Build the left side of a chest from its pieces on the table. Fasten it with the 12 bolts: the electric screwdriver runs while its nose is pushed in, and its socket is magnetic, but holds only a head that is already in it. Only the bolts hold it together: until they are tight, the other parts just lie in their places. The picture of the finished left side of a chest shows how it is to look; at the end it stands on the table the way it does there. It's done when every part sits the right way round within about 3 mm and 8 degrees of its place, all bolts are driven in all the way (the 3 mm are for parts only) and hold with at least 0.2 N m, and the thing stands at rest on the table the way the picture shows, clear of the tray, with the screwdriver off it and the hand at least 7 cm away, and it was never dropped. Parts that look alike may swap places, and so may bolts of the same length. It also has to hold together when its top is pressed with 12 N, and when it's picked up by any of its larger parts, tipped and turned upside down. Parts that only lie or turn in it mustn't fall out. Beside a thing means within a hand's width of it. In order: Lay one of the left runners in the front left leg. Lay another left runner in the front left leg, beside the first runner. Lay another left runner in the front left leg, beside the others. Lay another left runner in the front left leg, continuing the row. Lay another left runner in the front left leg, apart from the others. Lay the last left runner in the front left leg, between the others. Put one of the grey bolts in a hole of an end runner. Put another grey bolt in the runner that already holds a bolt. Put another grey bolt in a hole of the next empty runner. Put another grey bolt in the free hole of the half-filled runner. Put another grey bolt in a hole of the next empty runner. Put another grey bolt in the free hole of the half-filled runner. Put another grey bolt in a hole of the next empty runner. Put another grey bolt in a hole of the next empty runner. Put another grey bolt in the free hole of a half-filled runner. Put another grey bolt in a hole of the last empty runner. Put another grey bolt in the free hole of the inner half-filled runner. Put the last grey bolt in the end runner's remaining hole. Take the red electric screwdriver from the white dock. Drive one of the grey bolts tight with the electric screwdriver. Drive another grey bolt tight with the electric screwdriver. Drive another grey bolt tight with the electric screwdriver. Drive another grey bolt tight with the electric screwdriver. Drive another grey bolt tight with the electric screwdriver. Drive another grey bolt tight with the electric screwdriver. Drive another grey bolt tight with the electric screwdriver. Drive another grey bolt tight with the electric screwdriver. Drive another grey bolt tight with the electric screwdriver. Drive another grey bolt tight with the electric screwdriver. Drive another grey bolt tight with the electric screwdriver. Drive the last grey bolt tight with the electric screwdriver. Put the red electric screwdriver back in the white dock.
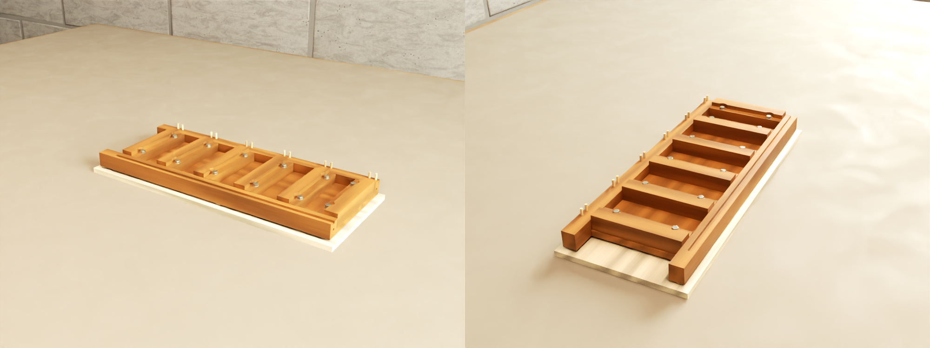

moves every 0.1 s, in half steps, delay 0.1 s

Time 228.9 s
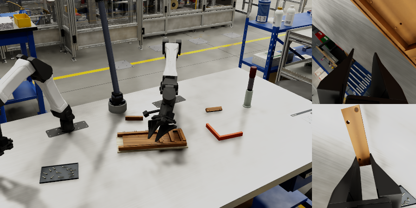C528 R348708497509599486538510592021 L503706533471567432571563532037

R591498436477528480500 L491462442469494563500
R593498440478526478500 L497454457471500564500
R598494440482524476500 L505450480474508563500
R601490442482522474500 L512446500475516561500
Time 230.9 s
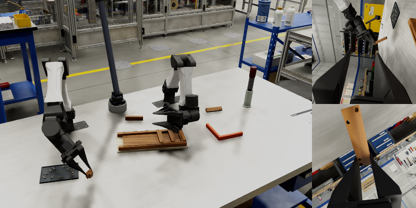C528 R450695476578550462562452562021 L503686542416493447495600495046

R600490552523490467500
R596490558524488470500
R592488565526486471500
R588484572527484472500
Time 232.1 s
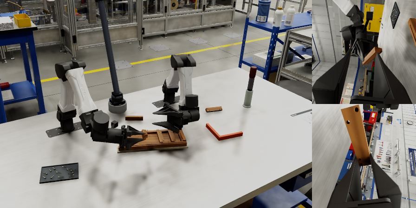C528 R494684522597514518508404527021 L503686542416493447495600495046

R519490584528474495500
R510492563522480498500
R505496540512488500500
R501500519
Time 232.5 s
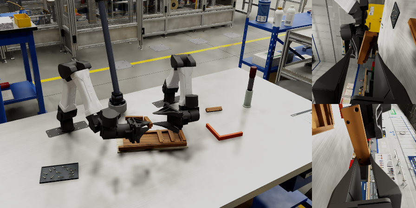C528 R497682535594508533504401514021 L503686542416493447495600495046

hold
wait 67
L497502496
L494504490499500502500
L490506485
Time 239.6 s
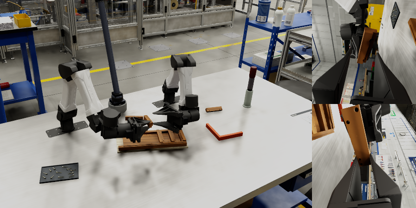C528 R497682536594508533504401513021 L503686541416493447495600494046

L485508482498500503500
L481506480
L480504482
L483502486500500500494
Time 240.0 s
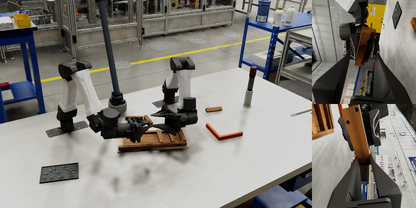C528 R497682536594508533504401513021 L500687538416491447493600494046

L485502489
L491502492
hold
hold
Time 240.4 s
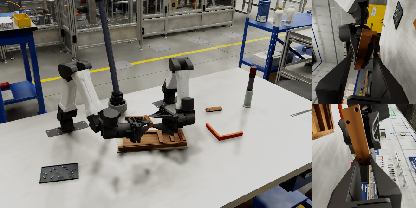C528 R497682536594508533504401513021 L498686537415491447493600493040

L497504496503500499483
hold
L498504495
L498504495502498501492
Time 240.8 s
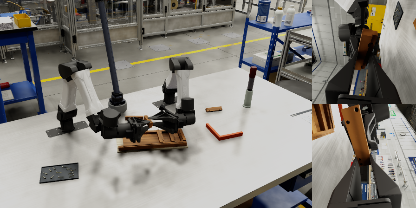C528 R497683536594508533504401514021 L498686537415491447494600494023

hold
L499504497
hold
hold
L497504498500500500490
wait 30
R500498504501498498504
R501500503500500500500 L498502499
R500498500500500500514 L500502500
R500500500500500500504 L498502499
R499498502500500500511
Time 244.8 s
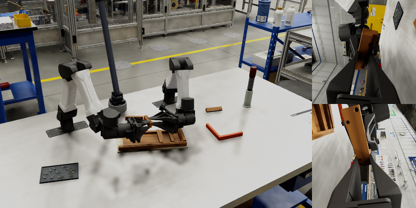C528 R497683535594508533504401514023 L499686537416491447494600494021

R496496503
R489496503500498500506
R477496496
R467496486497504501500 L497500494500498500500
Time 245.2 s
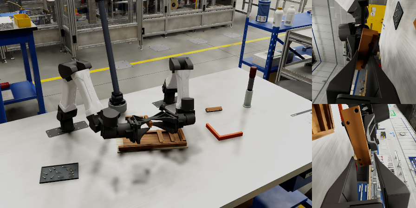C528 R496682535594508533504401514036 L498686537415491447493600494021

R458500472494512503500 L494496478501494498500
R459506454488522509500 L491496456505488496500
R465516432479532518500 L484496431510480490500
R459526422470538529500 L477500414515474481500
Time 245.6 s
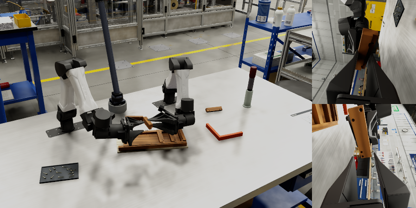C528 R488683528597514522510402519036 L497687531418495443496600497021

R446536421464540539500 L472508406521470471500
R429542435464534548500 L470520419525472459500
R414542454467524555500 L470532447529478448500
R403538473472514558500 L474540481533486441500
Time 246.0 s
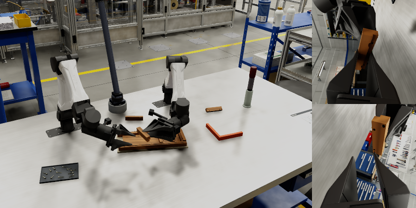C528 R477692514590543492543416534036 L492692514433523430518597515021

R394532488477508556500 L481544513534494436500
R390526500482502556500 L491542541534502436500
R388518511486496554500 L500538564533510438500
R391508519489492551500 L507528577532518440500
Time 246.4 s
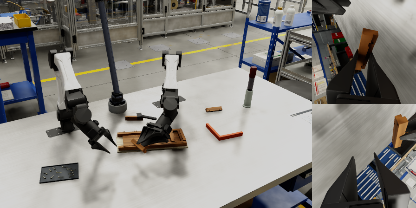C528 R456699512567572480572445542036 L489704518454565440556574538021

R389502527493488549500 L514514586532524440500
R389496534497484546500 L520500594532530443500
R392490540501482547500 L531492600535532446500
R399484544503480543500 L537484601535534451500
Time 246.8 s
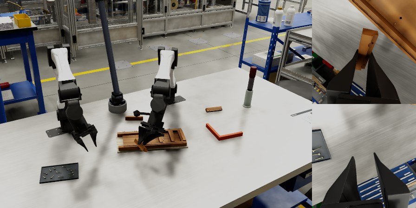C528 R434700518541589482582473551036 L493709536479591465586535539021

R406480544505480540500 L539476598533536454500
R420478540506482533500 L533478583531534462500
R441480531504484525500 L525488562525526473500
R463484521503490515500 L515502538517516482500
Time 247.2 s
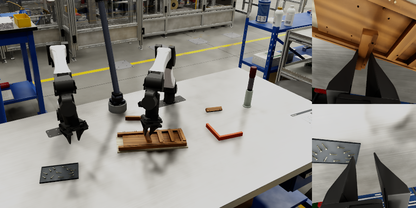C528 R417697526519598490579491561036 L501706555502599489598500521021

R481490510 L507514520512508491500
L501518510
hold
hold
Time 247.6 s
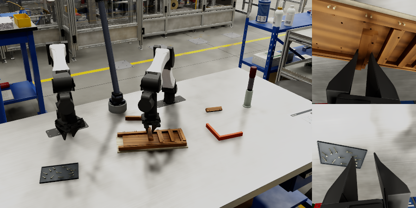C528 R414696528515599492578494563036 L502707558507600495598493516021

hold
hold
hold
hold
hold
hold
hold
hold
hold
hold
hold
hold
hold
L500504500
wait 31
L498506499
L498510499502500501500
L497516501
L494522503501502503500
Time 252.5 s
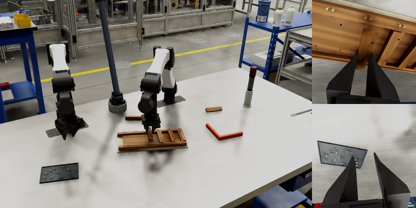C528 R414696528515599492578494563036 L502708558507600496598494516021

L499522502
L498518499502500501500
L499510493500500500500
L500506488497500501500
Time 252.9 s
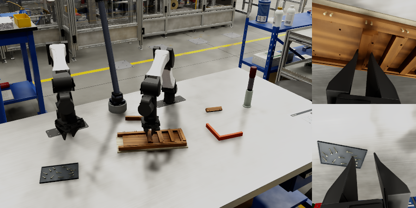C528 R414696528515599492578494563036 L502712559507600497598494516021

L500502488493500501500
L500502491491502500500
L501502494488502498500
L502502492483500497500
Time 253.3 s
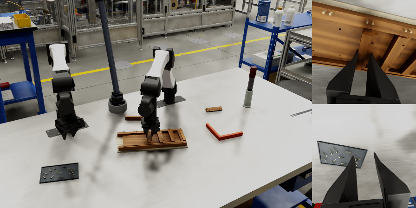C528 R414696528515599492578494563036 L502713558507600494599494515021

L501500494485500498500
L501500494488500498500
L500500496
L499502497
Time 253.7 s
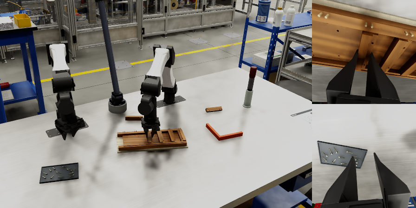C528 R414696528515599492578494563036 L502714558508599487599494516021

L499504497
L499508497
L501506498
L501508498
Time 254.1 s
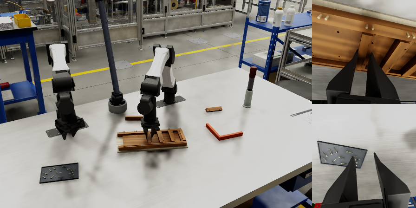C528 R414696528515599492578494563036 L502715558508599487599494516021

hold
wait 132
L499508497498498499504
L501506498
L503504499501498498514
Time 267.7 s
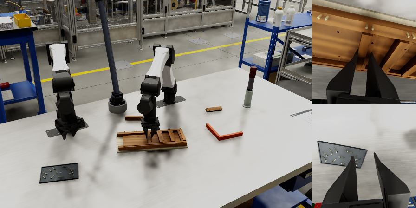C528 R414696528515599492578494563036 L502715558508599486599495516021

hold
L501504498501500498494
L500502496
L500500496
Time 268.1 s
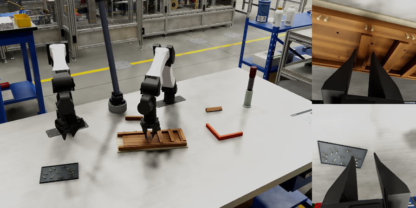C528 R414696528515599492578494563036 L502715558508599487599494516029

hold
L501500498498498499503
L503490499
L503478499
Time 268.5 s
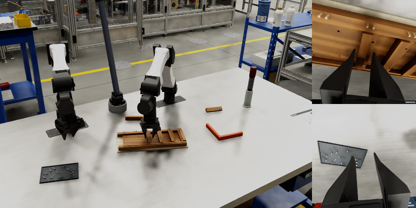C528 R414696528515599491578494563036 L502714558508599486598494517032

L504460497
L506446497
L523442499497492501500
L545448502499486502503
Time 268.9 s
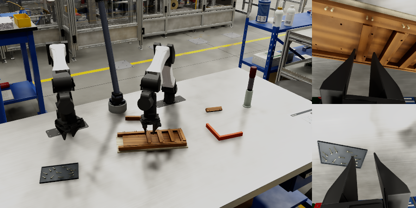C528 R414696528515599491578494563036 L504707558508599487598494518032

L572464511502478501500
L588480520504472500500
L598490530503468502500
L599494535505468503504
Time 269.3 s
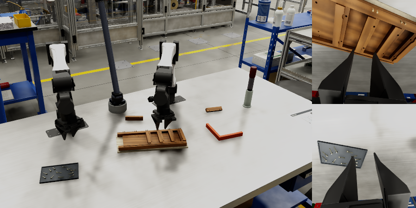C528 R414696528515599491578494563036 L520703561510599490593494535035

L601492541505468503500
L597492543503466504500
L595492551503466504500
L591492554504464505505
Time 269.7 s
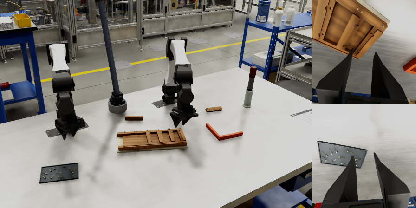C528 R414696528515599491578494563036 L540702569510599496583494556039

L587494558504464505500
L583496565504464505500
L578494574504462505500
L574492581504462505504
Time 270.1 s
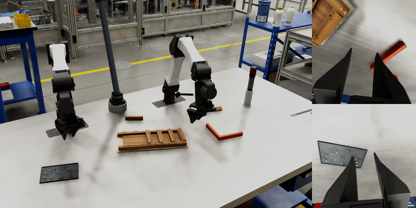C528 R414696528515599491578494563036 L557702581508600501566494575044

L568494587503462506500
L562496590503460506503
L554496595503460506500
L551494597503460506500
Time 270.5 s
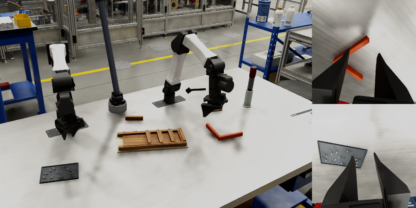C528 R414696528515599491578494563036 L569701596505600504546494588051

L542494601504458509500
L533496604504458509505
L520500608502456508500
L510502609502456508503
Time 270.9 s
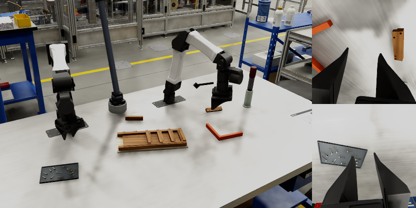C528 R414696528515599491578494563036 L578701618498600507514494599056

L500504606501454510500
L494506596500458509500
L489504576501466507500
L489500551500478504500
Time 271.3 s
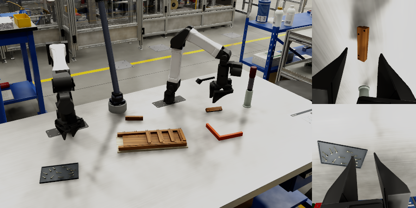C528 R414696528515599491578494563036 L577703636491599506485493599059

L491498527
L491498511499498502504
hold
L495498502
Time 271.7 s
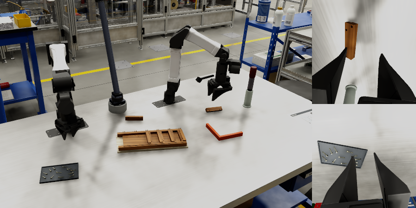C528 R414696528515599491578494563036 L577703639491599505480493598063

L495498502499500502497
hold
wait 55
L497500501500500500503
L505506498501500494500
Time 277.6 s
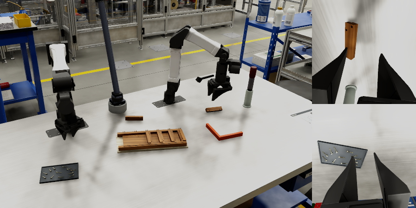C528 R414696528515599491578494563036 L577703639490599505480493598060

L518516496502498485496
L532528488501496473500
L542536482502494464491
L548538481502494460500
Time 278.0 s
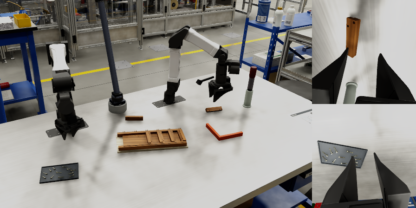C528 R414696528515599491578494563036 L581707638503600507477494597052

L545536482500494463500
L533536486498494471500
L518534492498496483500
L505532496
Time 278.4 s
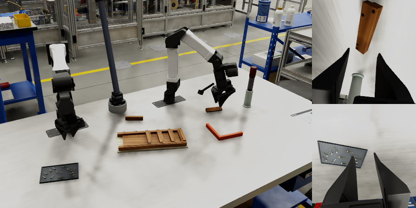C528 R414696528515599491578494563036 L589715635524597508473499596052

L499528497501498498490
L497522501
L499514502
hold
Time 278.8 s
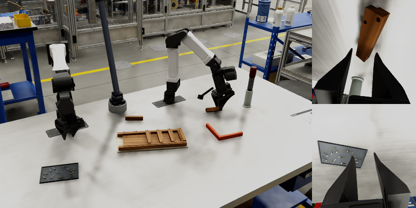C528 R414696528515599491578494563036 L589719635526596508472499596042

hold
L497504501502500501481
hold
L499504502500500500488
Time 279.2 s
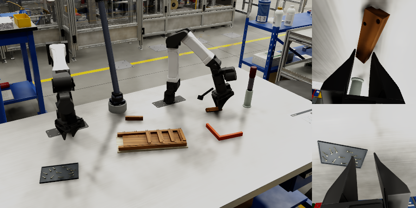C528 R414696528515599491578494563036 L589719635526596508473499596026

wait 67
R500500500
R511506492496496500500 L500496500
R527512485490494497504 L500486500
R552520477484488496500 L502470501498500499500
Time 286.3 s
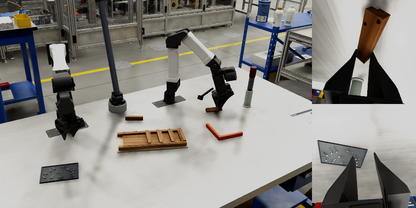C528 R416696527516598490577495564036 L589719635526596508473499596026

R571524471479486493500 L504456497
R587524471475484488500 L498450483494500499500
R595522478472482484500 L485456469488500505500
R602518486473482483500 L464476445482500515500
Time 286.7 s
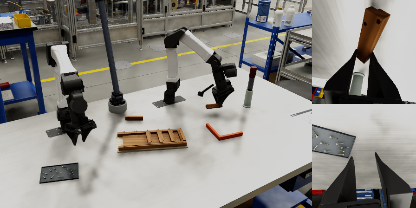C528 R430700522524594477569500572040 L589712633525597506472502596026

R606512495474482481500 L447492427477500521500
R604506503477482480500 L438500419474498526500
R602504514478482478500 L433500419473496531500
R603502521481482478500 L426502424476496535500
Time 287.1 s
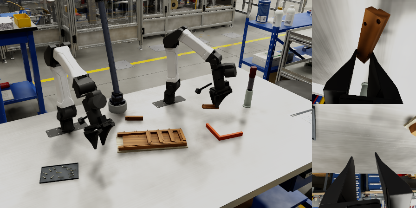C528 R451702521540585466559505580040 L579710619511599489471514595026

R604498531482482476505 L419502427478496538500
R600494538484482475500 L417498432480496539500
R594492546487482474500 L414492437481494542500
R589490555488482473500 L410484440484494544500
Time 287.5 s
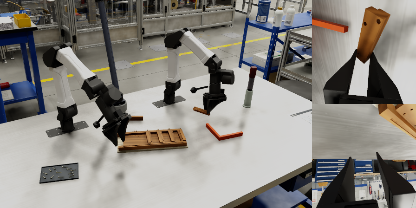C528 R472701527559572463549505587045 L564709604487596473464521591026

R586486560491482472500 L408478443488494546500
R579484568492482473500 L408472448490492550500
R576482573493482471503 L406468454493492553500
R570482579495482472500 L407462457496492555500
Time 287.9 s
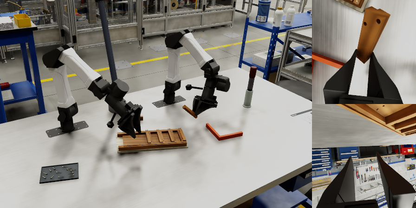C528 R488698540576556467538502593045 L547704593460584463454517587026

R562480581498482471497 L408460460499494555500
R554476583500482472500 L413456467503494557500
R548474587501482470500 L419456473505494556500
R542472593502480471500 L437462481507496545500
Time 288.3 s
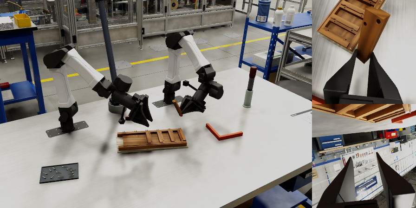C528 R499693554588541476527498596044 L532697586437567460448502585026

R536472596504480472500 L457474487507498532500
R528472594506482473500 L478486494
R522472588507482476504 L489496499502500508500
R524476567505486482500
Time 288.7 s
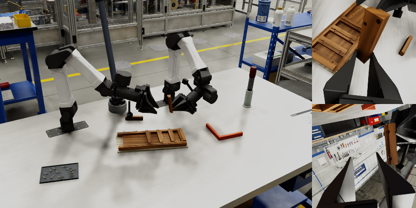C528 R507687573597522490512491599044 L523691583425553461448488584026

R534480542503492486500
R534490521502496492500
R527494509500498496500
hold
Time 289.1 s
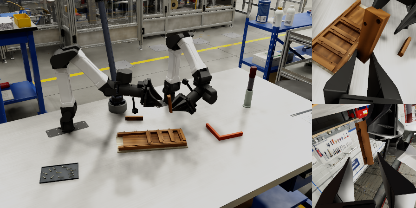C528 R513684583599514498503488599048 L523691583424552461448487584026

R509494500499500497503
hold
R504496500501500498500
R504496500501500498494
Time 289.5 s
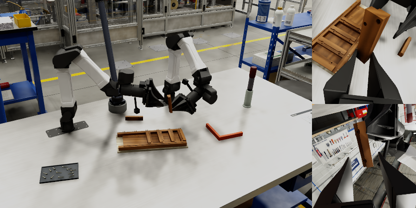C528 R514684583599513498503488599051 L523691583424552461448487584026

hold
hold
hold
hold
hold
hold
hold
hold
hold
L497498501
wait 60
R508500502498498499500
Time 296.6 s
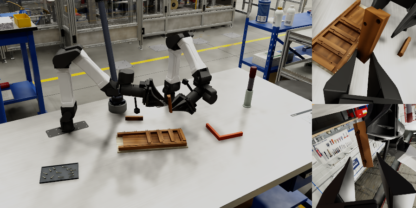C528 R514683583599513498503488599045 L523691583424552461448487584026

R513504501
R520506502497498498500
R525506505
R528502500
